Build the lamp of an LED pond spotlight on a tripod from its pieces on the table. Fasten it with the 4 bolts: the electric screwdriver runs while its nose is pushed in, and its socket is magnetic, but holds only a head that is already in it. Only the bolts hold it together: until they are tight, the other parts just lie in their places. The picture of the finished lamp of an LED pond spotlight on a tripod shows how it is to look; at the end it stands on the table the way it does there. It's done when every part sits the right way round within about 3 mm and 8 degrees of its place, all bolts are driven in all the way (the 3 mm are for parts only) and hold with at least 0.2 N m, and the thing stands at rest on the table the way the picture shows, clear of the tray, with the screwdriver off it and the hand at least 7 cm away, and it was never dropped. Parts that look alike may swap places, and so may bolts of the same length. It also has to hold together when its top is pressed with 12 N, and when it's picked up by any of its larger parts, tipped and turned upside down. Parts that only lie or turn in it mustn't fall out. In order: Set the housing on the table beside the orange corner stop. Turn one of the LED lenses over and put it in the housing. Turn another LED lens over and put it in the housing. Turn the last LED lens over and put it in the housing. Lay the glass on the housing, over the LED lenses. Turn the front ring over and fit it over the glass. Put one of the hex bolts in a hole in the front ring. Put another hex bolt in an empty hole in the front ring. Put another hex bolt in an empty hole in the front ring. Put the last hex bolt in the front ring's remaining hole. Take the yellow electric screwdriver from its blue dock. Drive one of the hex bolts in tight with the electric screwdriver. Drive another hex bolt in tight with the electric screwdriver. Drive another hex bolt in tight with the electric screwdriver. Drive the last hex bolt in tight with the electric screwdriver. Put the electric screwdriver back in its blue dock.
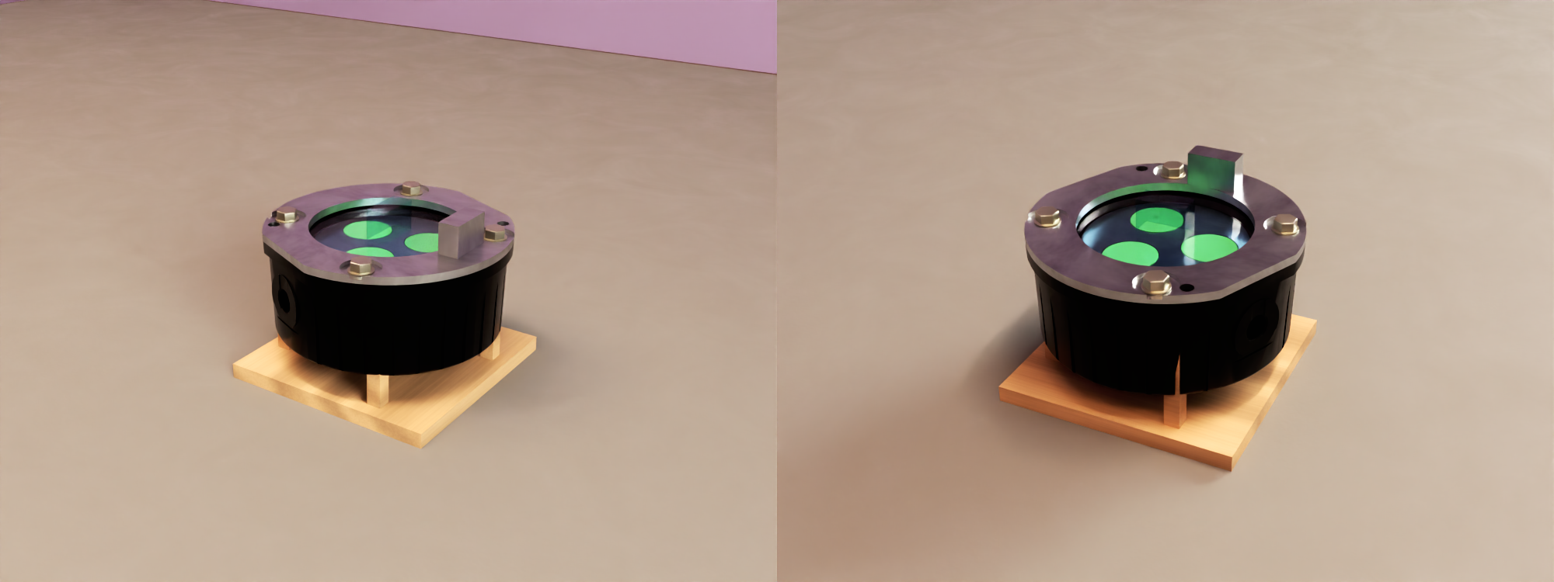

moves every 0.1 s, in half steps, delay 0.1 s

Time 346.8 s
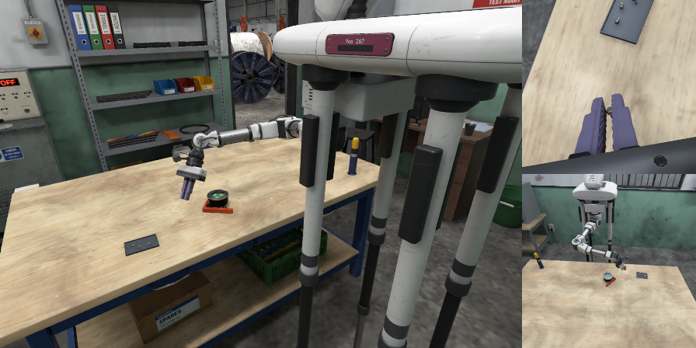C525 R424637505469579447414501551009e534588552

R560500550469512517500
R558504550469512517500
R558504550471510517500
R559506548471510519500
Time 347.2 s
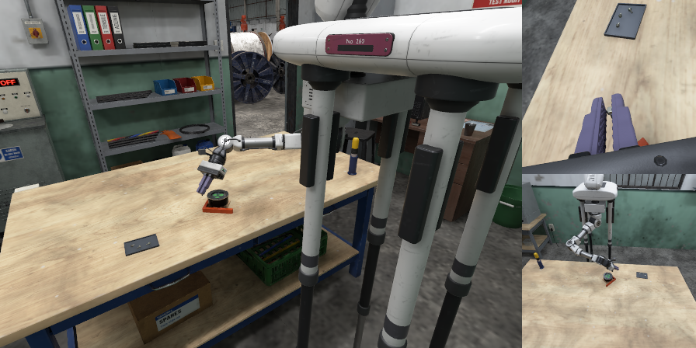C525 R436637514456563436419502558009e552599549

R559510548473510519500
R555514546475510519500
R541518535480508515500
R527522523486506510500
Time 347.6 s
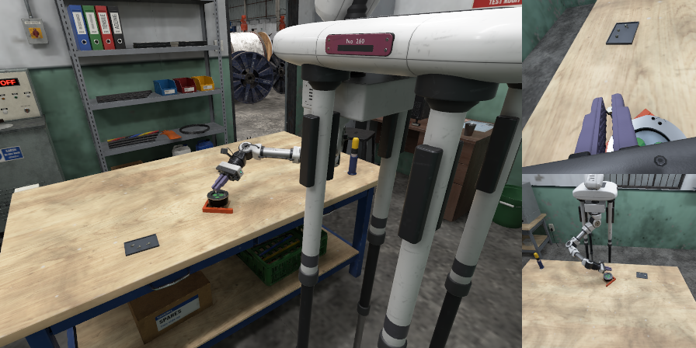C525 R448639524443542430423502564009e568613538

R516520512494502504500
R506514506
hold
R500502498500500500500
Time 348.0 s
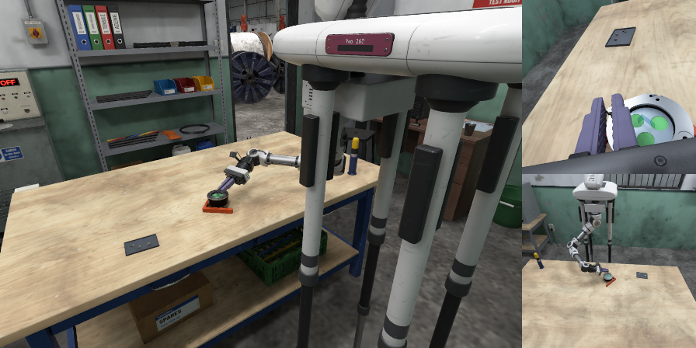C525 R452643528439535429425502566009e571618534

hold
hold
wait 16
R496502498
R490502492
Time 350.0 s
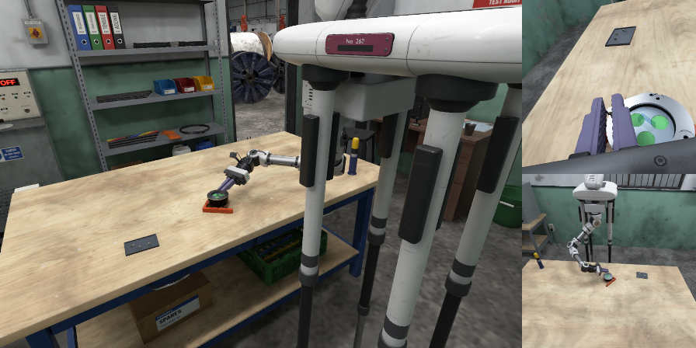C525 R452643528439535429425502566009e571618534

R484506488
R484512488
R488514492500502500500
R496512496
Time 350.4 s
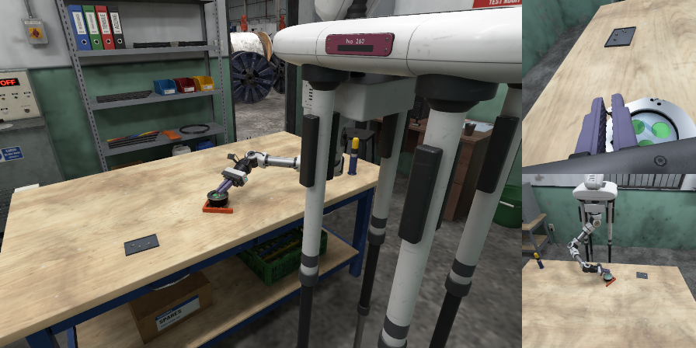C525 R450645525439535429425502566009e569619534

R500508500
hold
R500500500
hold
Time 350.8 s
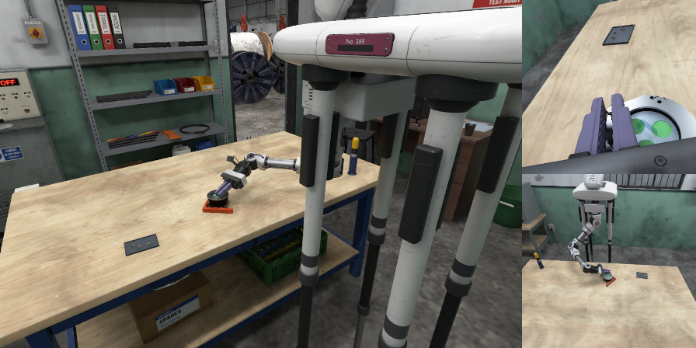C525 R449646525438535429425502566009e569620533

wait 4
R500500500498500498500
R500500500498500496500
hold
hold
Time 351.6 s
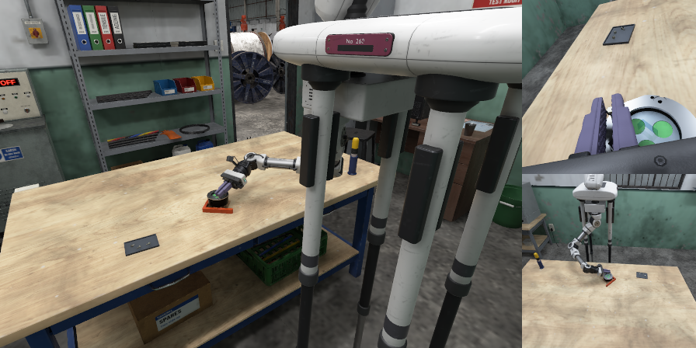C525 R449646525439535429425504566009e569619534

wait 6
R500502500
R500504500
R500506500
R500506500
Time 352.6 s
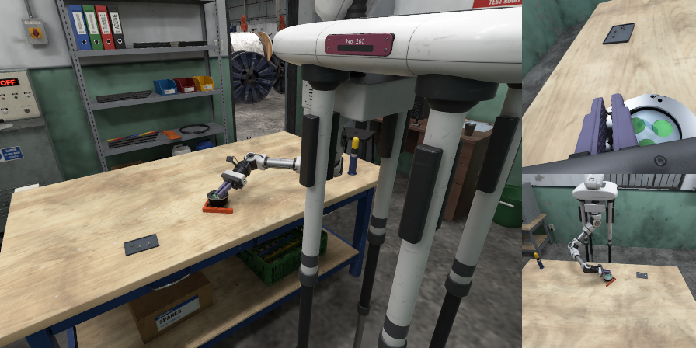C525 R449647525439535429425504566009e569619533

R500506500
R500506500
R500506500
R500506500
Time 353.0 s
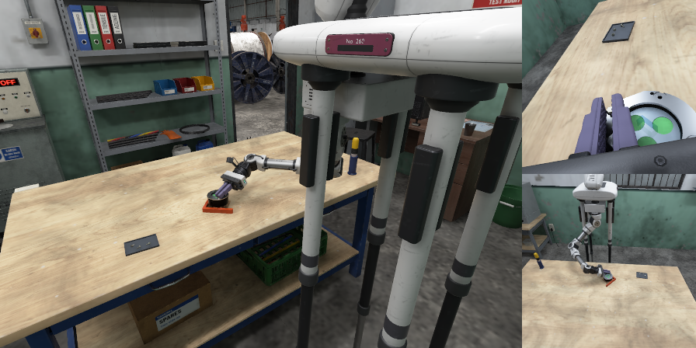C525 R449648525439535429425504566009e569620533

R500506500
R500504500
R500506500
hold
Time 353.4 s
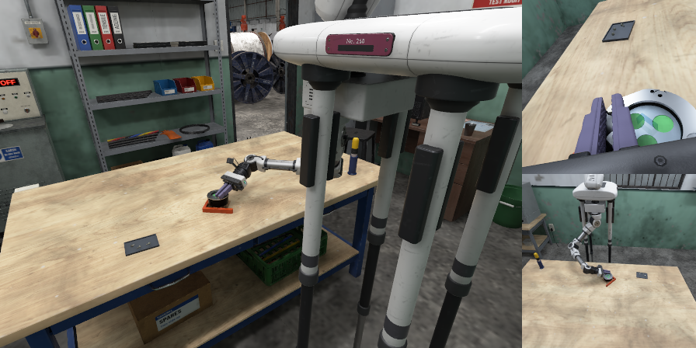C525 R449649525439535429425504566009e568620533

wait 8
R500504500
R500500500500500498514
R500498500500500498507
hold
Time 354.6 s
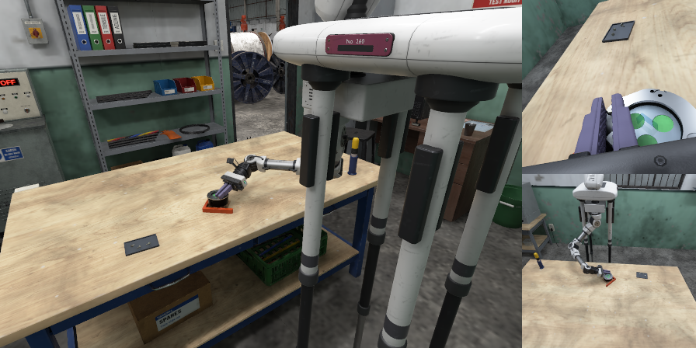C525 R449649525439535429425505566009e569620533

hold
hold
hold
hold
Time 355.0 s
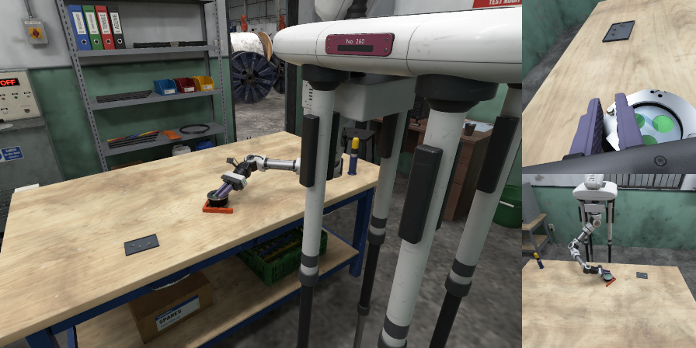C525 R449649525439535429425505566016e569620533

hold
hold
hold
hold
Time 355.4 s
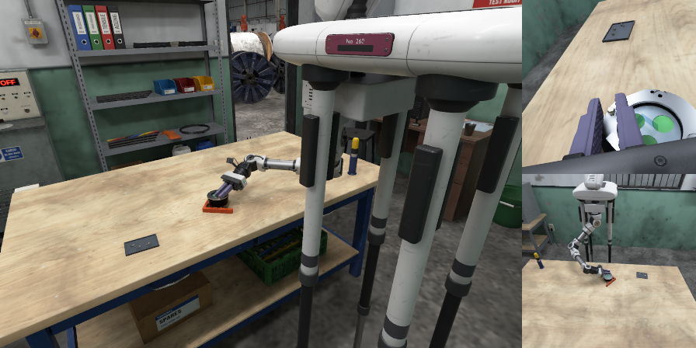C525 R449649525439535429425505566016e569620533

hold
hold
hold
hold
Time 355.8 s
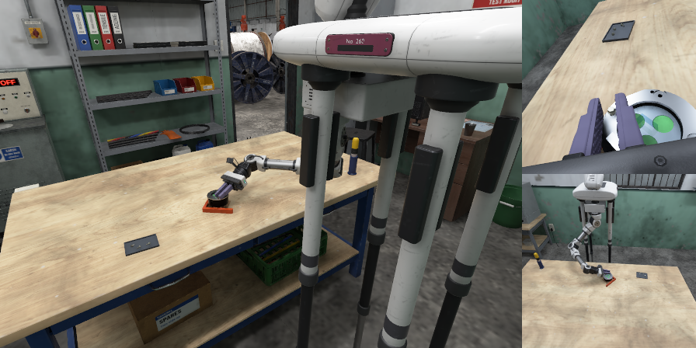C525 R449649525439535429425505566016e569620533

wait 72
R500498500
R500494500
R496486498502498500504
R490476492504498498500
R479472481506496494508
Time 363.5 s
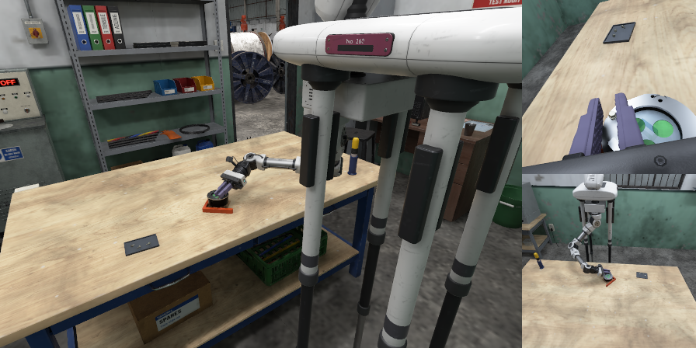C525 R449646525440536429425504566017e568619534

R457476463514492490500
R440486446520490485508
R430490440523490483500
R426494440525488483508
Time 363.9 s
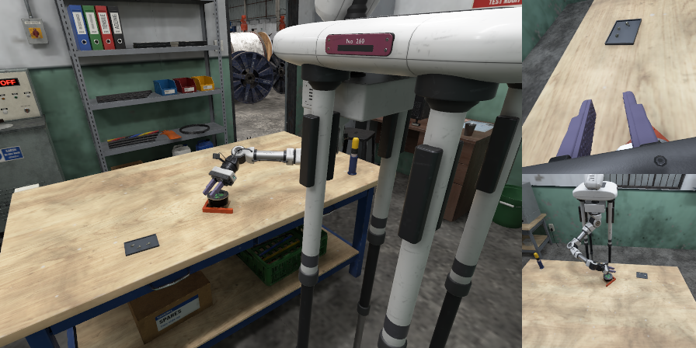C525 R438642516448549430421504562032e561612541

R426496438526488485500
R426498438526488485507
R428500438526488485500
R428502438528488487508
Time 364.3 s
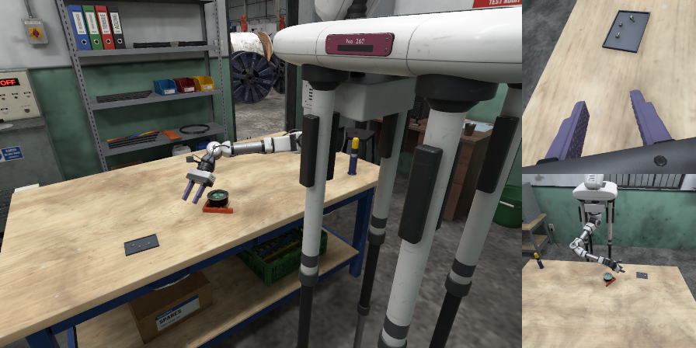C525 R420641501464570438416503553047e531595550

R428504440528488487500
R428506440526486487500
R428506438526486487500
R428508438528488489500
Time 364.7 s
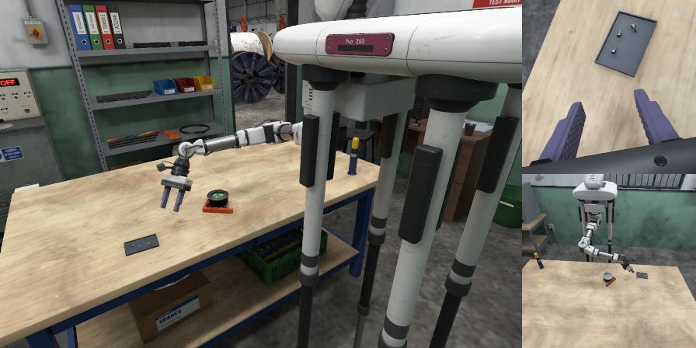C525 R404643487478584451411502545055e503584544

R428512438528488491500
R430518438528488491505
R430524440528488491500
R432530442528488491500
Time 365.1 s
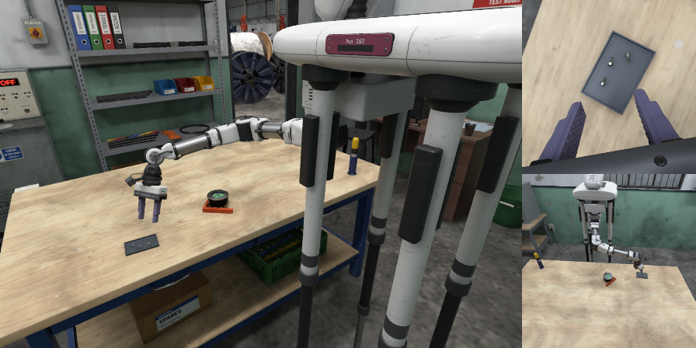C525 R389646474488594468407501536055e479577526

R440536448526490493500
R453542459520492495496
R471542477512494498500
R486538492506496500500
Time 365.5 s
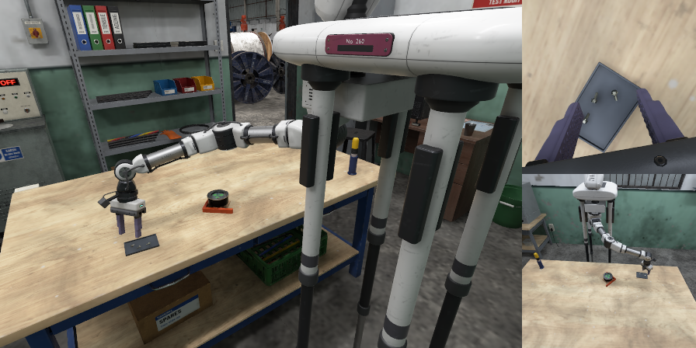C525 R379653465495598481405501531060e466577508

R496526498502500500507
R500512498
R500504500
hold
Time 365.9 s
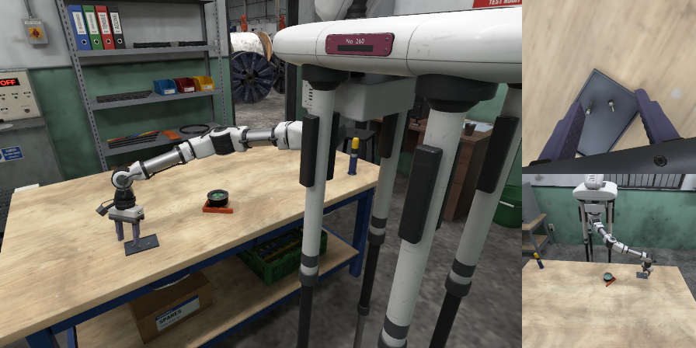C525 R378658464495598482405500530056e464579503

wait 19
R500500500500500500494
R500502500
R500504500500500500477
R500508500
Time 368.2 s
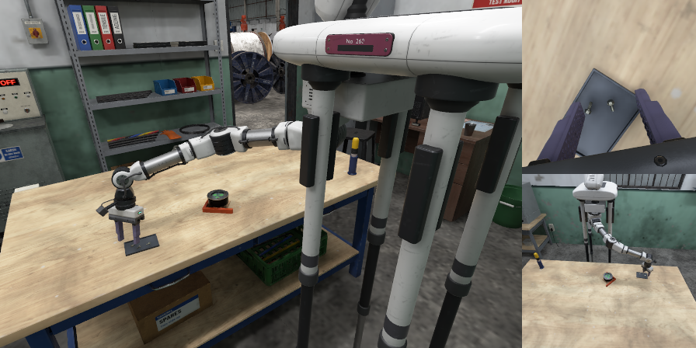C525 R378658465495598482405500530057e464580503

R500510500500500500462
R500514500
R500516500
R500518500
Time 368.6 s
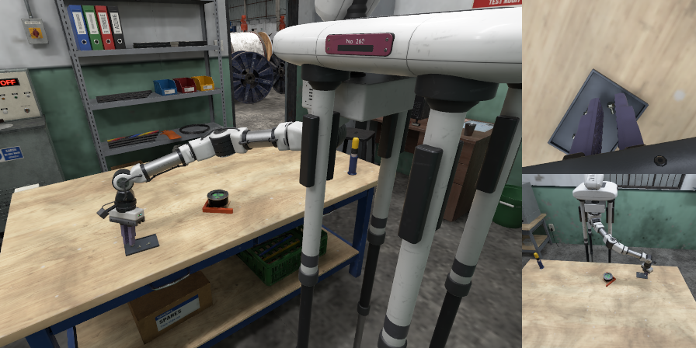C525 R378661465495598482405501530015e464581502

R500516500
R500512500
R500508500
hold
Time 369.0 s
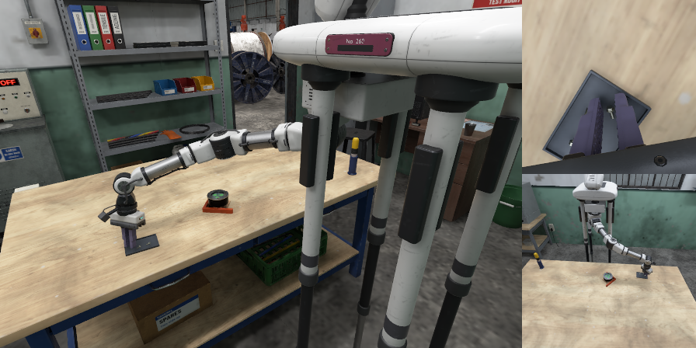C525 R378664465495598482405500530015e464583502

R500502500
R500500500500500500485
hold
R500500500
hold
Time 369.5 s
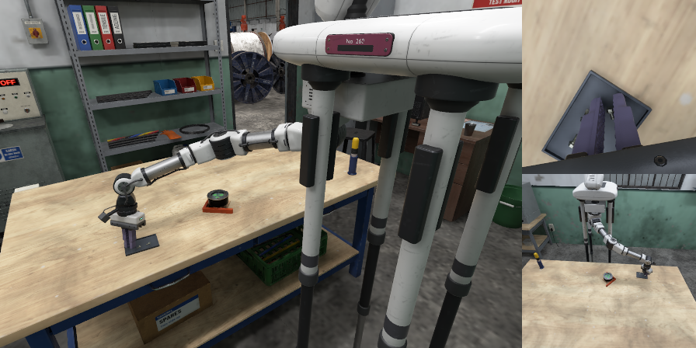C525 R378664465495598482405500530009e464583501

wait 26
R500498500
R500492500
R500480502
R502460502
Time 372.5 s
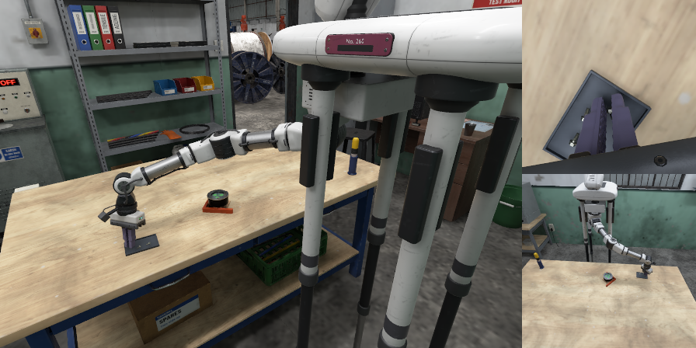C525 R378663465495598482405500530009e464583502

R510442510494502502500
R525430531484502505500
R542430551474500507500
R554442566468500509500
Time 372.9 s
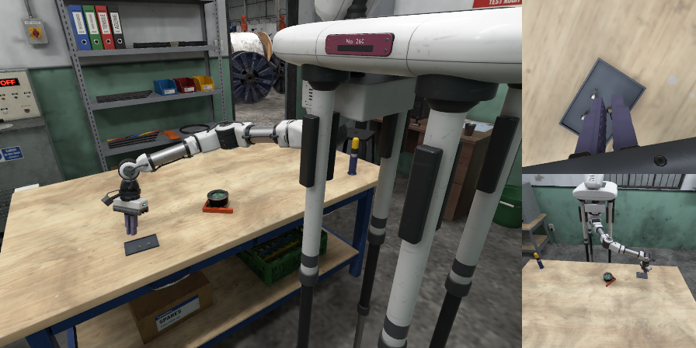C525 R383648471491596473405500531009e472577518

R560456570464502511500
R562468574462502511500
R562474576462502511500
R564480576462502511500
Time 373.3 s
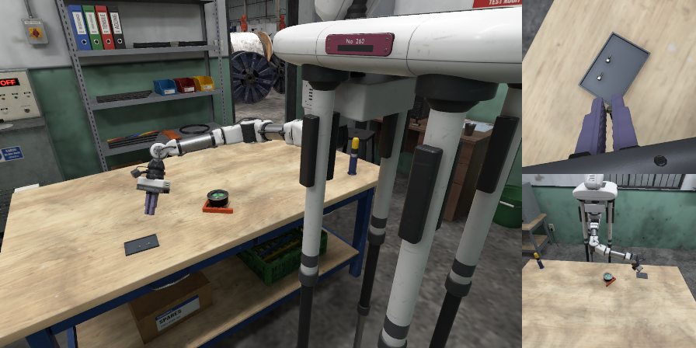C525 R394641484483586452405500532009e488581534

R564484576462500513500
R562486576464500513500
R562490574464502513500
R562494574464502513500
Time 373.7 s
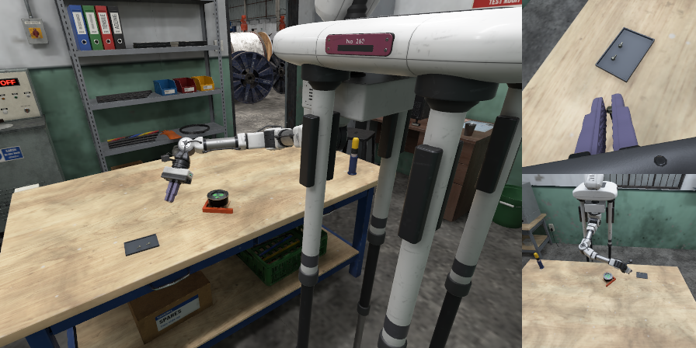C525 R408637501475567431406499533009e511593545

R562498576462500513500
R562500574462500513500
R562504574464502513500
R562506574464502513500
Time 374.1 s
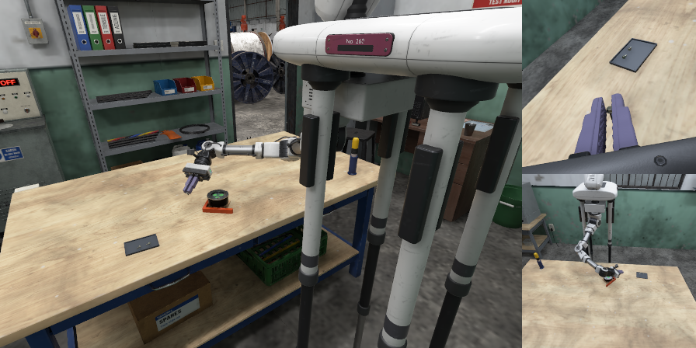C525 R422637517468542415406499535009e527605544

R560508572464500513500
R558512568468500511500
R552516560472500509500
R539520543478500507500
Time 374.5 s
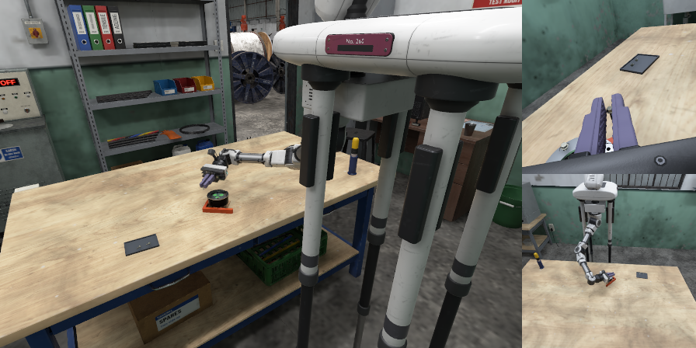C525 R436639534464514408407499537009e533614540

R523520527486500506500
R510516510
R502510502
R498506500500500500500
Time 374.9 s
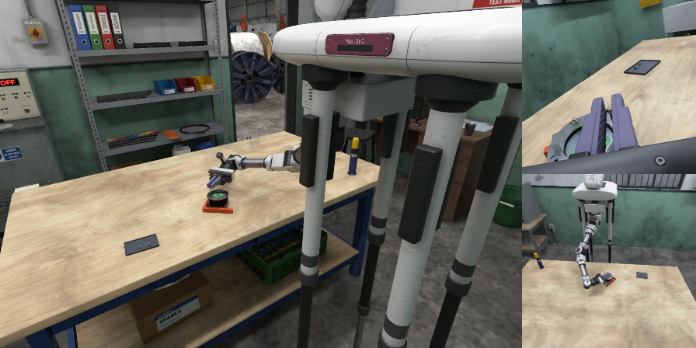C525 R440643537463507407407499537009e531615539

hold
hold
hold
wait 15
R500500496
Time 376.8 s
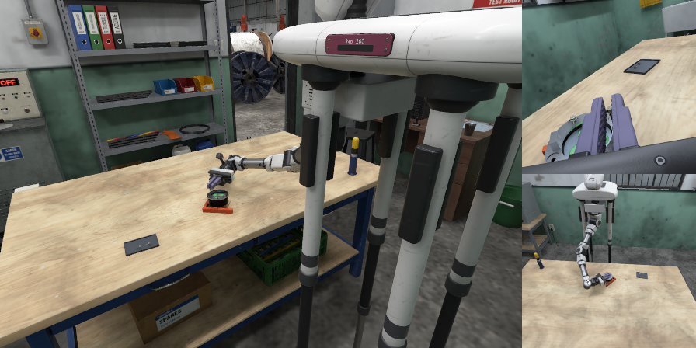C525 R439643537463507407407499537009e530615539

R496502490
R495506484
R493510480
R495512482
